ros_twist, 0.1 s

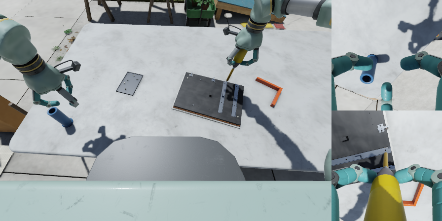R 607 -313 921, 0 -2 -100, 46 -89 2, 28, tips 0 -24 132, 19 9 132, -18 9 132. L 386 346 941, -1 0 -100, -49 -87 0, 44, tips 0 30 133, 26 -15 133, -26 -15 133. Base. Head 0 59. Camera 95 1 1357, 52 0 -86, 0 -100 0

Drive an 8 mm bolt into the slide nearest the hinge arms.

right_twist: {linear: {x: 0.008, y: -0.003, z: -0.030}, angular: {x: 0.00, y: 0.00, z: 0.00}}
right_gripper: {position: 0.013}
right_thumb: {thumb_x: 0.000, thumb_y: 0.000, thumb_z: 0.000}
right_index: {index_x: 0.000, index_y: 0.000, index_z: 0.000}
right_middle: {middle_x: 0.000, middle_y: 0.000, middle_z: 0.000}
left_twist: {linear: {x: 0.000, y: 0.000, z: 0.000}, angular: {x: 0.00, y: 0.00, z: 0.00}}
left_gripper: {position: 0.044}
left_thumb: {thumb_x: 0.000, thumb_y: 0.000, thumb_z: 0.000}
left_index: {index_x: 0.000, index_y: 0.000, index_z: 0.000}
left_middle: {middle_x: 0.000, middle_y: 0.000, middle_z: 0.000}
cmd_vel: {linear: {x: 0.000, y: 0.000}, angular: {z: 0.00}}
head: {pan: 0.00, tilt: 0.00}
